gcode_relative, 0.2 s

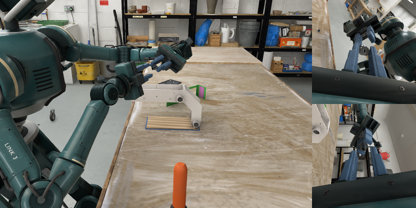R 428 60 317, 48 87 9, -26 5 96, 26. L 458 107 323, -48 -87 -8, -77 38 50, 20. Base. Camera 509 -793 560, -5 92 -39, 100 6 0

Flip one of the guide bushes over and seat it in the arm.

T1 G91 G1 X-2.4 Y-5.0 Z-0.4
T2 G91 G1 X0.0 Y0.0 Z0.0 A0.0 B0.0 C0.0 S0.3
